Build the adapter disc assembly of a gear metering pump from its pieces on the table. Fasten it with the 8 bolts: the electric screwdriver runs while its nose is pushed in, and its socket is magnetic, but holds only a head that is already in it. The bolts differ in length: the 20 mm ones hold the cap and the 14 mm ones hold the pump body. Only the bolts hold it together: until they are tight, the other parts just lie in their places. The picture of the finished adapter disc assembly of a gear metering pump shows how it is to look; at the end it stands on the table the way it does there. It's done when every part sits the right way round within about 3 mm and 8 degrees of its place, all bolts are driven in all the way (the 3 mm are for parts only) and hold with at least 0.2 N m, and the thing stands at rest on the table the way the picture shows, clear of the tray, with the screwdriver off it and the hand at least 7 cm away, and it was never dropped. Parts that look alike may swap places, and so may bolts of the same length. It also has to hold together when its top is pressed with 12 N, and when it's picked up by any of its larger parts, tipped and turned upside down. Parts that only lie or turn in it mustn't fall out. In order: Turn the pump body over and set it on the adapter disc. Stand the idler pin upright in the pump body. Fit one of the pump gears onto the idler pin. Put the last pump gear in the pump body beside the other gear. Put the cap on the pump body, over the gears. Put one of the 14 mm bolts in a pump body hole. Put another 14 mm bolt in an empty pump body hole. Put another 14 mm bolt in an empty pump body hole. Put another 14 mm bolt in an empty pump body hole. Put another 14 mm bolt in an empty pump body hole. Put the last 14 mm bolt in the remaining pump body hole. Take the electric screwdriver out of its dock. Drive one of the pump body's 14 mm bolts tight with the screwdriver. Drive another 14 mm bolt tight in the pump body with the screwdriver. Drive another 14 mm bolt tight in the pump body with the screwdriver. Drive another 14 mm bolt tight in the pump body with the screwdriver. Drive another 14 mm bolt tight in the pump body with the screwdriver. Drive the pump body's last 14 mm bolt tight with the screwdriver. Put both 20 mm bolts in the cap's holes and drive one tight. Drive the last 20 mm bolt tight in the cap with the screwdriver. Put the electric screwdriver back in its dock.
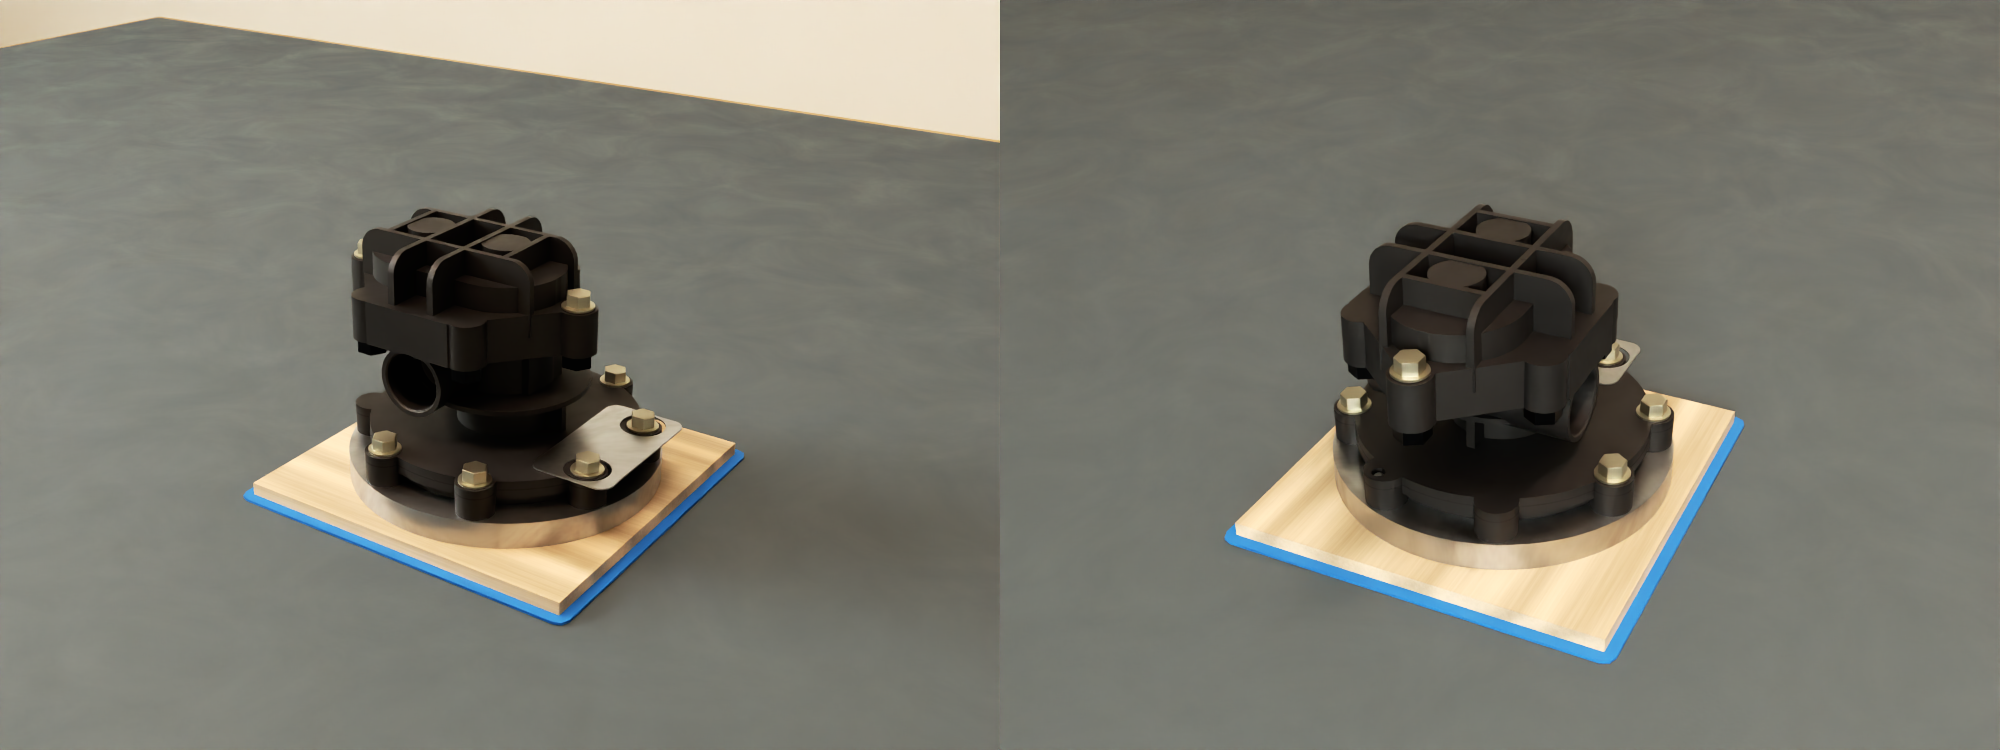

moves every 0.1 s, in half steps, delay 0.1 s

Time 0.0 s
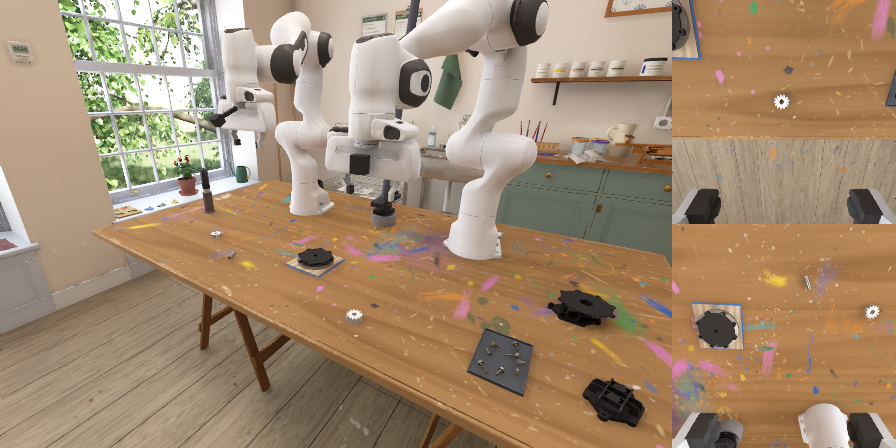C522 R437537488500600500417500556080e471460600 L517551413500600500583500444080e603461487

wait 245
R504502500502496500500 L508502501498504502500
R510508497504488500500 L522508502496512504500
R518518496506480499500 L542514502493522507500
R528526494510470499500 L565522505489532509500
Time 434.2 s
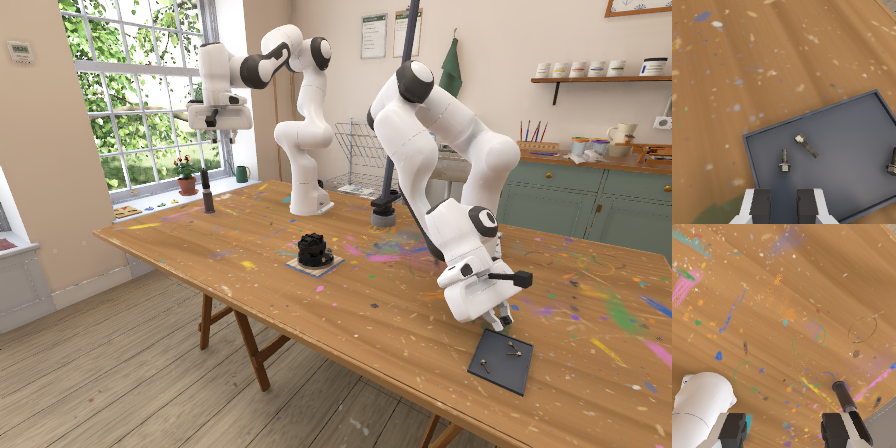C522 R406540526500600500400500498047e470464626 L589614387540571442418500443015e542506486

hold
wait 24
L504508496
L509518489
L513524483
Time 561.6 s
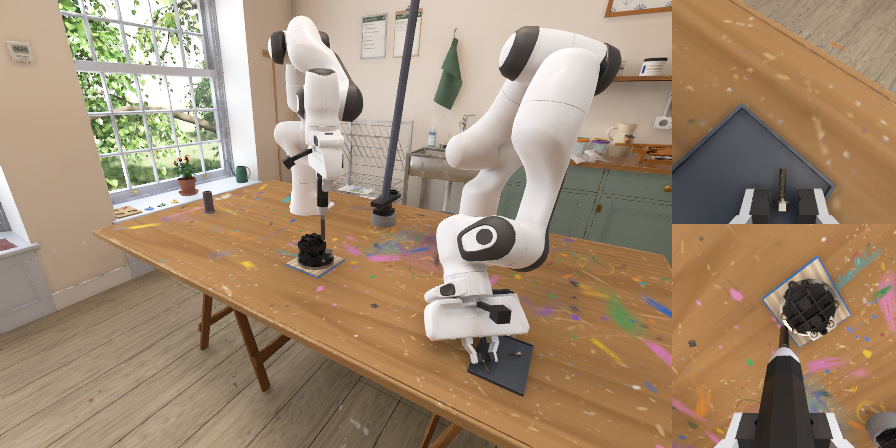C522 R491560465500600500470501595030e468463574 L572621369507571430401500490016e614486437

R498468500
R498484500 L500502500
hold
L500502500
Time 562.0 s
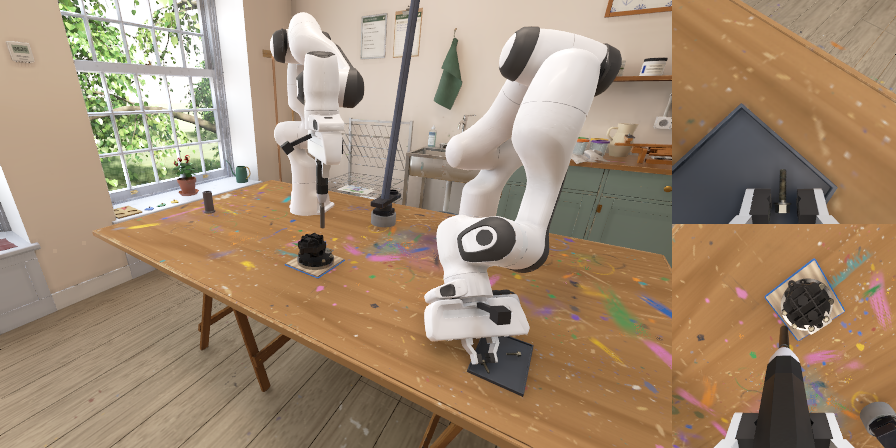C522 R491552465500600500470500595030e469462577 L572621369507571429401500490016e614487436

L500502500
hold
L500504500
hold
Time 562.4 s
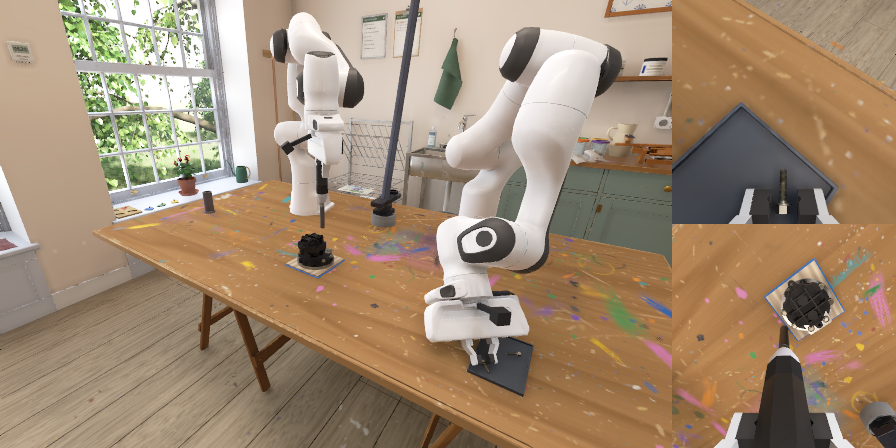C522 R491552465500600500470500595030e469462577 L572622369507571429401500490016e614487436

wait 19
L500502500500500500484
hold
hold
hold
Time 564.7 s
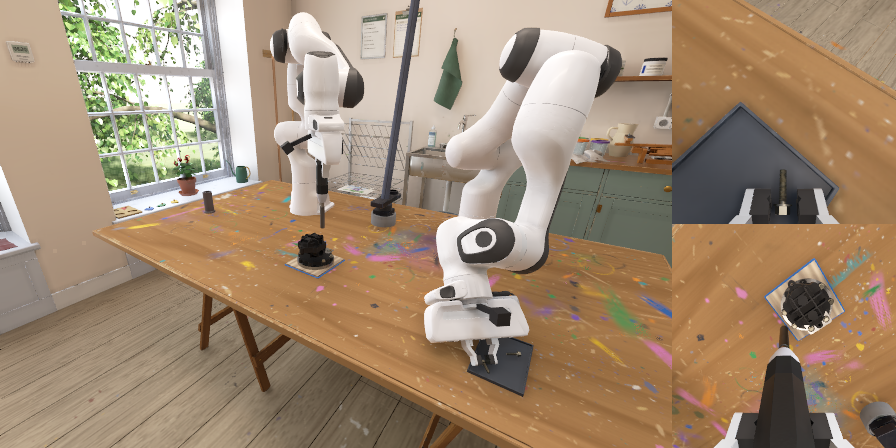C522 R491552465500600500470500595030e469462577 L572622369507570429401500490014e614487436

hold
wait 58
R496496502500498500500 L500496500
R483494511502494500500 L500480500
R464490525504488500500 L496458504502500498500
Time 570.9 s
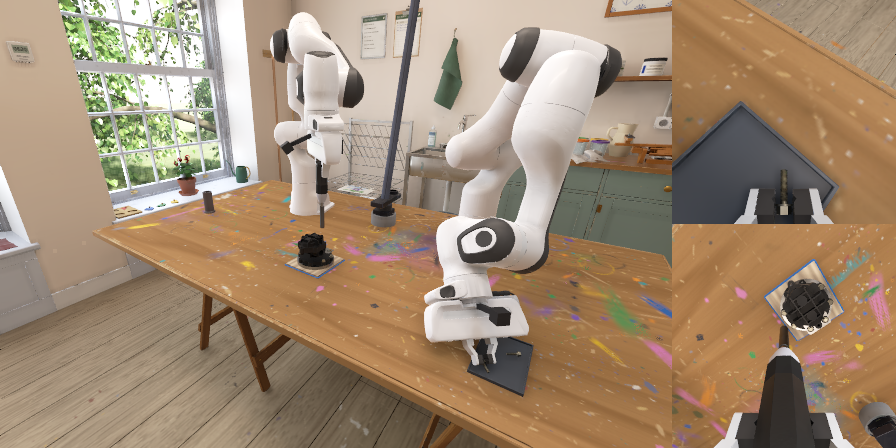C522 R491552465500600500469500595030e469462577 L572622369507571430401500490010e614487436

R445488541504482500500 L489440513504504496500e498458542
R434484552504478502500 L476434530507512491500
R425480559506474501500 L462436547513520485500
R417478561508472501500 L447442563518524480500
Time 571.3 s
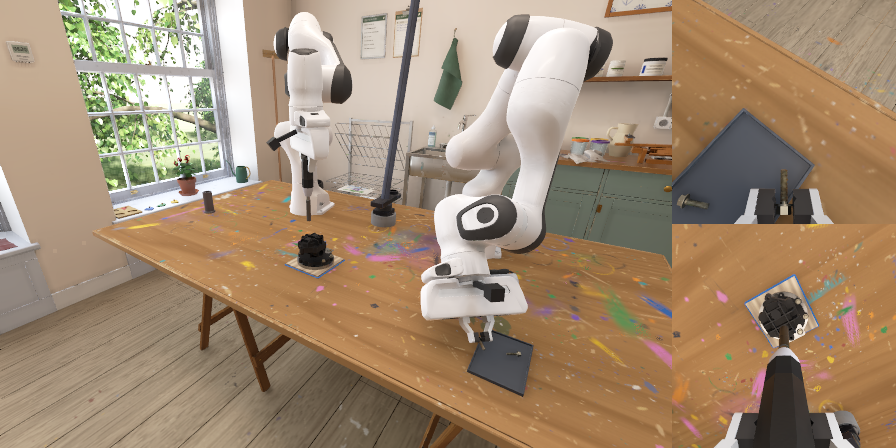C522 R479550474500600503455498589030e471461585 L568609374506573432400505496010e613479444

R415478563506472501500 L442446573520528476500
R415480563506470501500 L438450575522528476500
R415482565504468502500 L432456576522528476500
R415486567504466502500 L428464572522526478500
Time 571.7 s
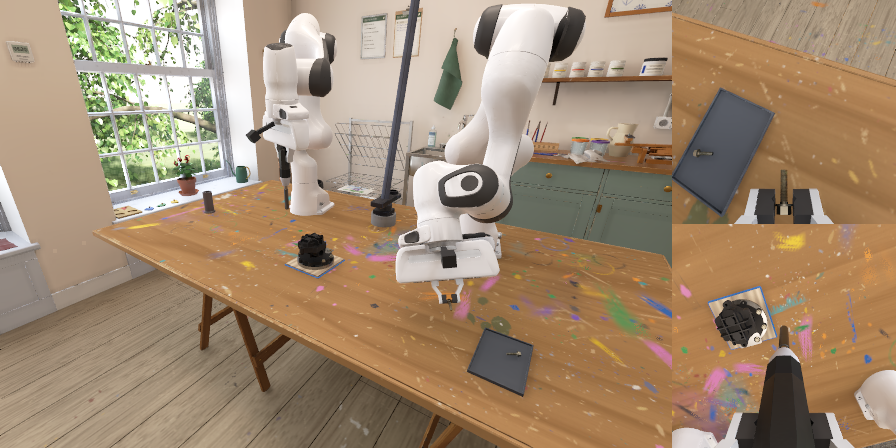C522 R461546487499600507436494577030e474460597 L556598389507581442404521518010e607470459

R417488567500462502500 L426466571520524478500
R418490569498458502500 L425468567522522478500
R418492569496454502500 L421472567522520480500
R415494567494452503500 L417478565525516482500
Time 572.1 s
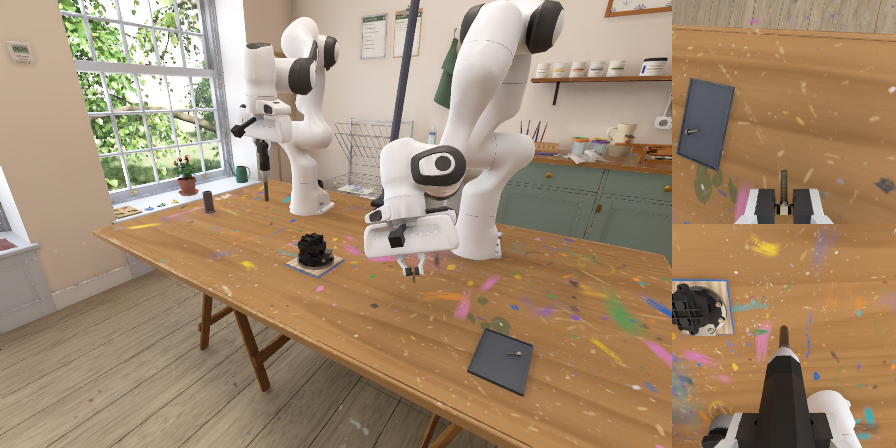C522 R443544502497600505417494555030e476461609 L540591403511588454413531538010e602465470

R413496564494452501500 L411484566525512484500
R411494560496456498500 L407488564527510486500e480514474
R408490554498460498500 L409490564529506487500
R410484550500464498500 L411492564531500487500
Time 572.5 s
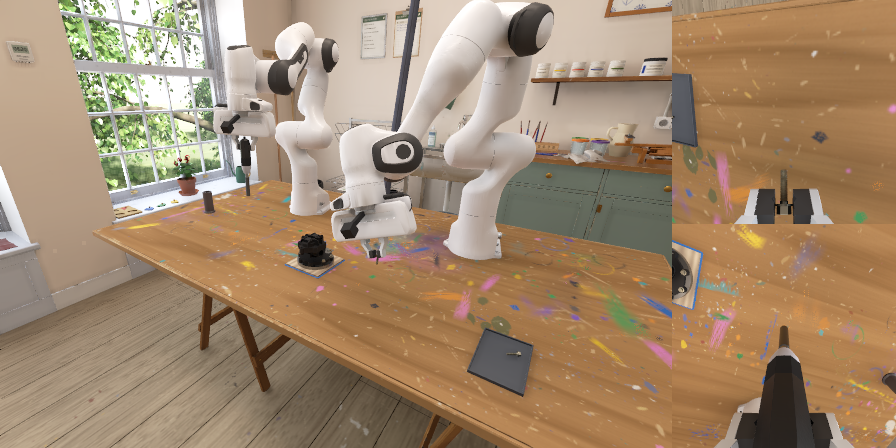C522 R425543515497600500403497523030e476463620 L521588417518594470421532552010e597466470

R418482549502468496500 L409498566533496489500
R431484544502474496500 L409502564537494491500
R448490530502482498500 L411500566540490493500
R467494517502490500500 L414498570540486493500
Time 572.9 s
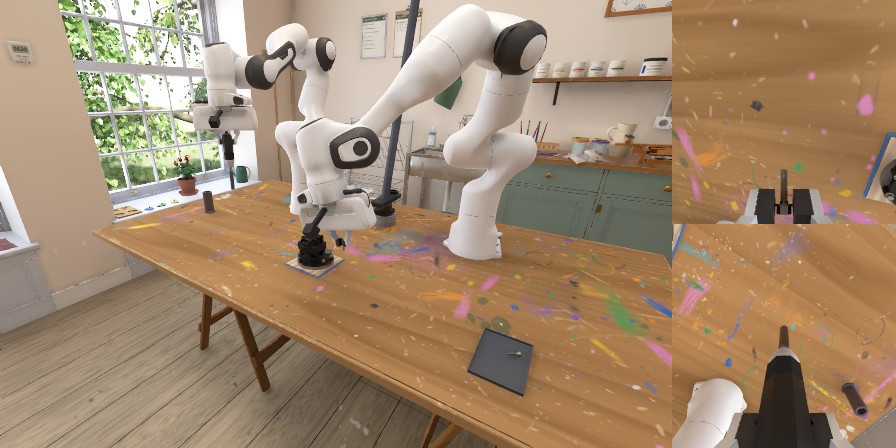C522 R409540524500600499400500501030e474464623 L502587430526596495421524557010e590474458

R485498507 L416498571542482494500
L416498571546478496500
L418498571548476498500
L426504573544476500500
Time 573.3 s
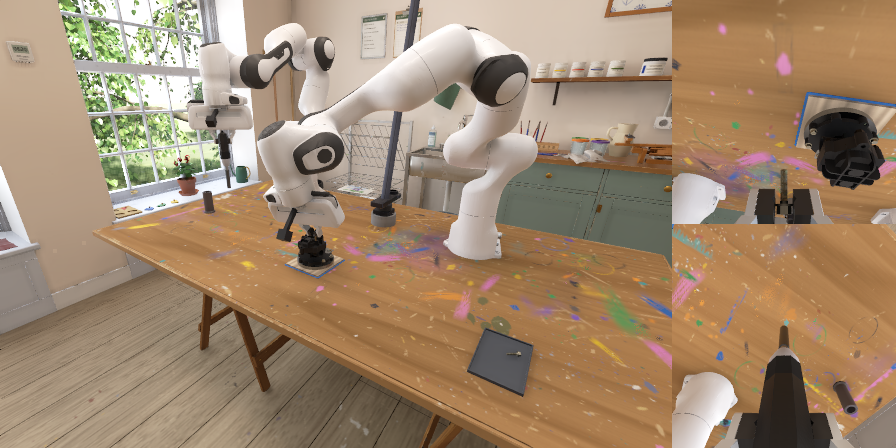C522 R407540526500600500400500498030e473464623 L484587445528592528414510551010e579487448

L441520567534480501500
L463538555524486502500
L486552543514492503500
L501554532
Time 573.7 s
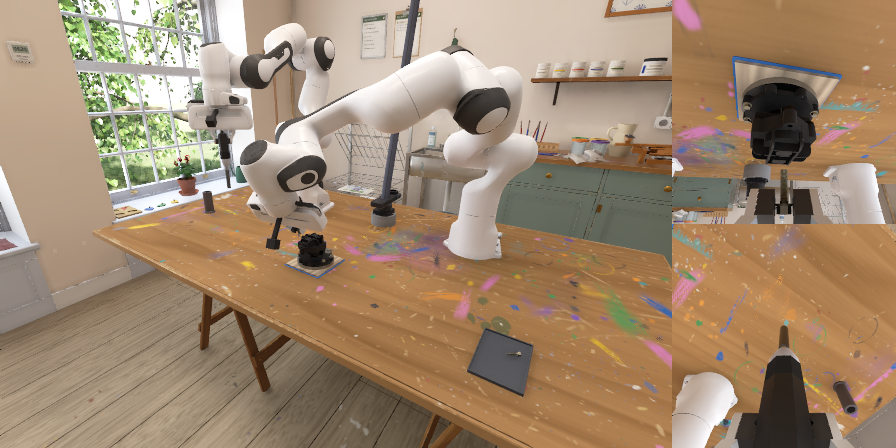C522 R407540526500600500400500498030e473464623 L474590457524583550409501542010e571499442

L506544522
L505528512
L504514504
hold
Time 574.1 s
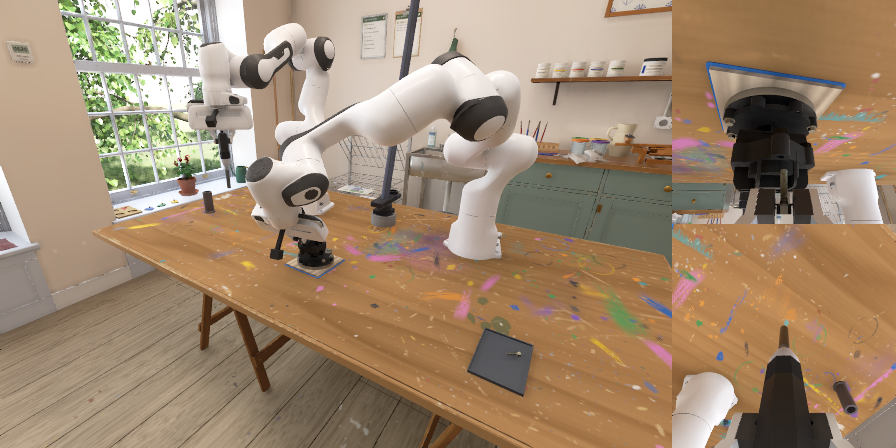C522 R407540526500600500400500498030e473464623 L474600463522582553408499540010e570502441

L500500498500500500500
L500500500
hold
hold
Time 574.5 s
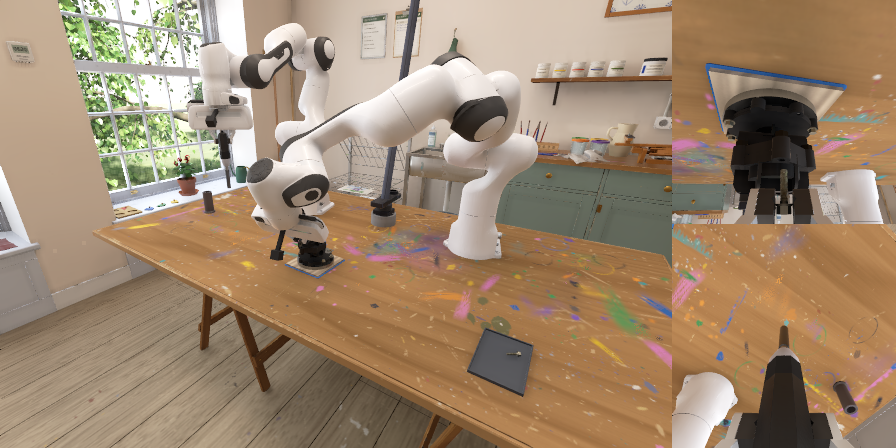C522 R407540526500600500400500498030e473464623 L474600463522582553408499540010e570503441

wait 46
L502502500
L502506498
L504510498500498500500
hold
hold
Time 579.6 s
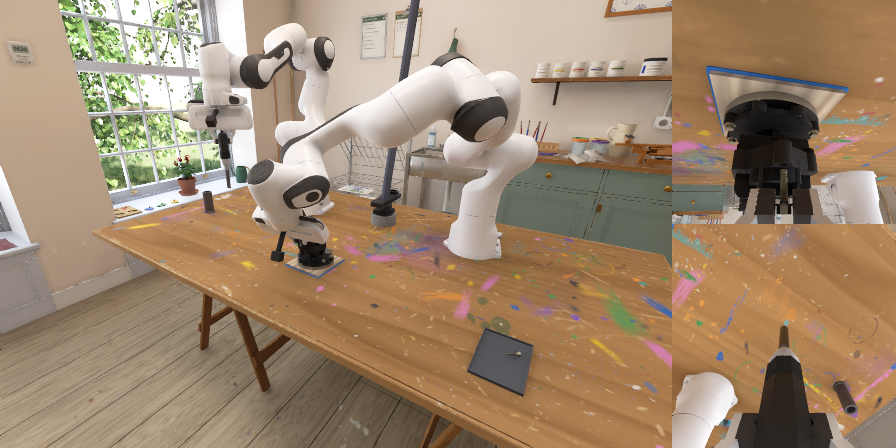C522 R407540526500600500400500498030e473464623 L475601462522582553408499540010e570503441

L498500500
hold
L502502498
hold
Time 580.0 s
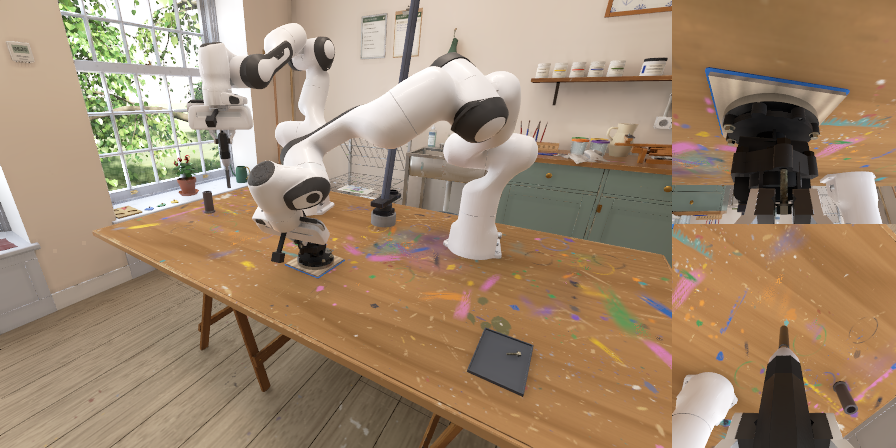C522 R407540526500600500400500498030e473464623 L475602462521582553408499539010e570503441

L502500500
L500500504
L498500504
L496500502
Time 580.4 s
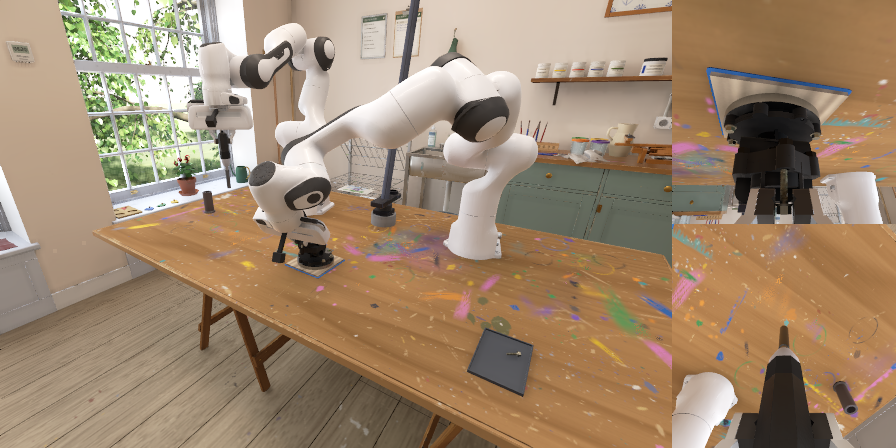C522 R407540526500600500400500498030e473464623 L475602463521582553408499539010e570503440

L494500499
L496500496
L500502496
L502502498
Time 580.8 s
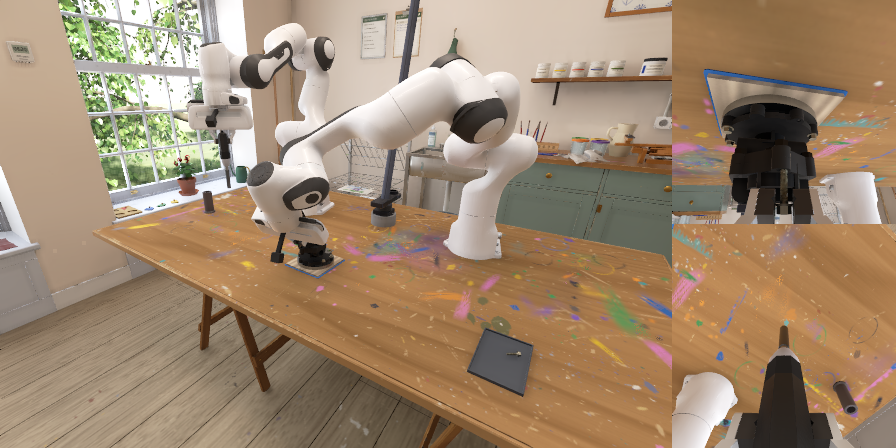C522 R407540526500600500400500498030e473464623 L474602462521582553408499539010e570503441

L504502500
L504502502
L504506502
hold
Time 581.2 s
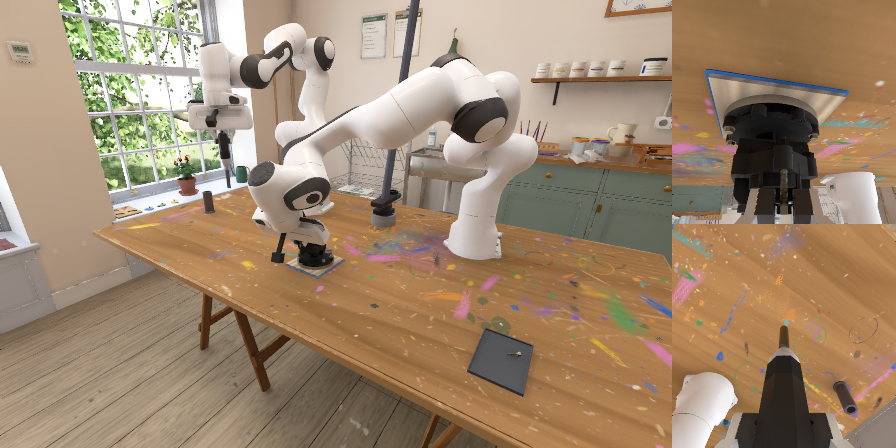C522 R407540526500600500400500498030e473464623 L475602462521582553408498539010e570503440

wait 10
L504500502
L504498502
hold
hold
